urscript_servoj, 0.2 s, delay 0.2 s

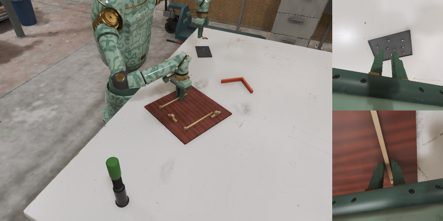R joints 60 40 -48 102 109 -133 -149, 518 -242 20, 0 0 -100, -90 43 0, 18. L joints 129 63 -119 126 123 -93 87, 431 276 123, 0 -1 -100, 0 100 -1, 18. Torso joints 212. Base. Camera 868 -1129 792, -32 66 -68, 90 44 0
servoj([1.0504, 0.6932, -0.8347, 1.7764, 1.9018, -2.3290, -2.6089]) # right
rq_move(213) # right
servoj([2.2509, 1.0992, -2.0712, 2.1997, 2.1513, -1.6217, 1.5270]) # left
rq_move(213) # left
set_torso([0.212])
set_base([0.000, 0.000, 0.0000])

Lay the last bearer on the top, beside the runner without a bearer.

servoj([1.1171, 0.7152, -0.8662, 1.7982, 1.9870, -2.3611, -2.5521]) # right
